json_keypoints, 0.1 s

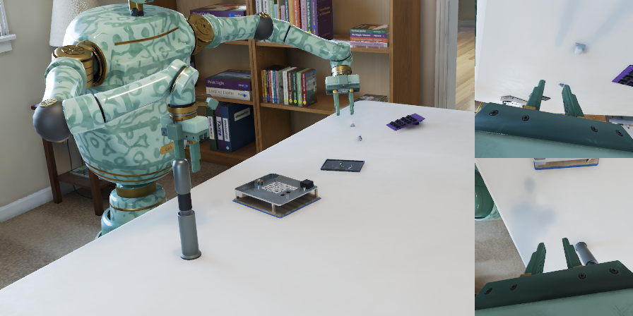R 451 -237 923, -1 0 -100, 100 -2 -1, 33. L 425 582 828, 35 -52 -78, 84 54 1, 34. Base. Camera 1481 -1357 1476, -58 74 -34, 80 59 -8
{"right": {"points": [451.4, -237.5, 1043.5, 423.8, -236.5, 923.7, 477.3, -237.4, 923.3]}, "left": {"points": [383.5, 644.5, 922.2, 447.9, 596.8, 828.9, 402.0, 567.5, 828.1]}, "base": [0.0, 0.0, 0.000]}

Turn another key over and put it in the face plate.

{"right": {"points": [451.5, -237.8, 1043.3, 423.9, -236.9, 923.5, 477.4, -237.7, 923.1]}, "left": {"points": [374.2, 677.7, 914.0, 440.4, 631.0, 821.4, 395.5, 600.2, 820.9]}, "base": [0.1, 0.0, 0.000]}
